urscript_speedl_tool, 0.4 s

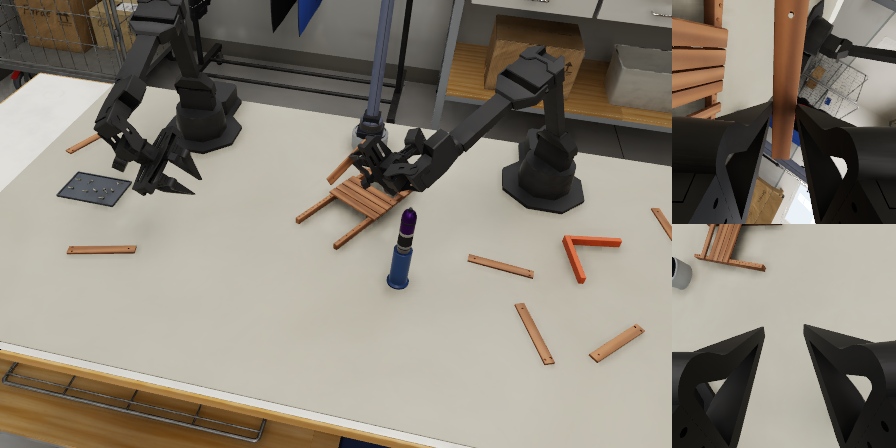R -271 737 888, 62 78 13, -25 36 -90, 36. L 76 748 1011, -57 34 74, -51 -86 0, 20. Camera 887, 3 69 73, 100 -4 0

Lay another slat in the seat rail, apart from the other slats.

speedl(in_tool([-0.121, 0.097, -0.049, -0.22, -0.52, -0.36]), a=5) # right
rq_move(118) # right
speedl(in_tool([-0.017, -0.025, 0.005, 0.46, -0.11, -0.49]), a=5) # left
rq_move(196) # left
